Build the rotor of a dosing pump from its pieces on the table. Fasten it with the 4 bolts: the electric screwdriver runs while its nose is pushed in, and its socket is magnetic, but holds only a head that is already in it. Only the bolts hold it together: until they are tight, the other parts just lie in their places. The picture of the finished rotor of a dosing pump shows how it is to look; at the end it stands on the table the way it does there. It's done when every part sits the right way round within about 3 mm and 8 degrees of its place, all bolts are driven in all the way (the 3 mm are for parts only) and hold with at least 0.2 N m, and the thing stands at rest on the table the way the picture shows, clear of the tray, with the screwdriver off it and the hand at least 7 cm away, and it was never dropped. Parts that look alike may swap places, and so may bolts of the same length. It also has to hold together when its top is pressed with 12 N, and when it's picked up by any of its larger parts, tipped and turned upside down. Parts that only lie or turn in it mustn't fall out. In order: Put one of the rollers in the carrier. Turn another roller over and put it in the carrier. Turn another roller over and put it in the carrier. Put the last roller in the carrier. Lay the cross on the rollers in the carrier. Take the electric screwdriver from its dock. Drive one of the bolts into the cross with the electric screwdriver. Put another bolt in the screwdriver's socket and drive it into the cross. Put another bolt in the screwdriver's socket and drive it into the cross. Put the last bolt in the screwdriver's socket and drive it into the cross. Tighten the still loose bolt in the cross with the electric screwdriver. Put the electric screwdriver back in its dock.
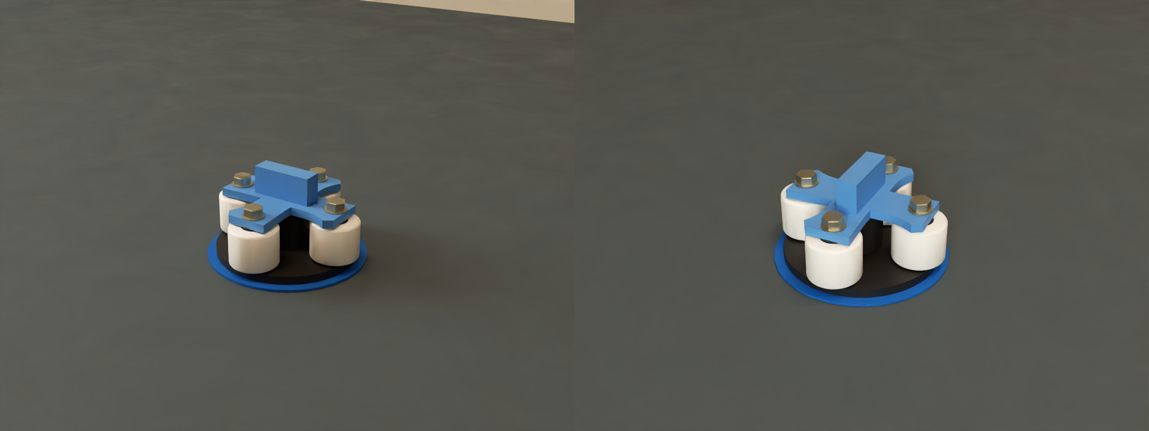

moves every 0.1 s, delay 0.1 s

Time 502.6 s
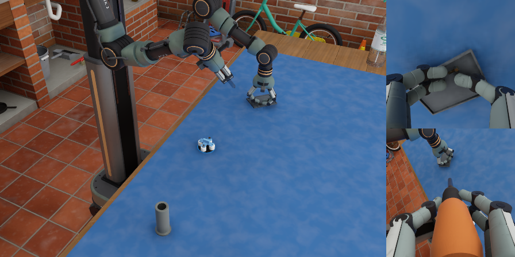C538 R528653518537575555553531421021t500481645i512520646m488518646e443639526 L579731590501600498403501524009t500513630i512487628m488487630e518633624

Lt500496500i500503502m500505500
Lt500496500i500502502m500505500
Lt500496500i500502502m500505500
Li500502503
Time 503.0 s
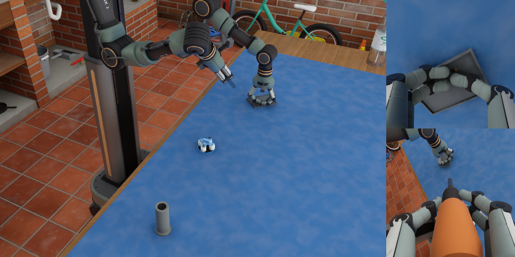C538 R528653518537575555553531421021t500481645i512520646m488518646e443639526 L579731590501600498403501524000t500508630i512490628m488493631e518634624

Li500502503
Li500503502
Li500503501
Lt500497498i500501500m500503499
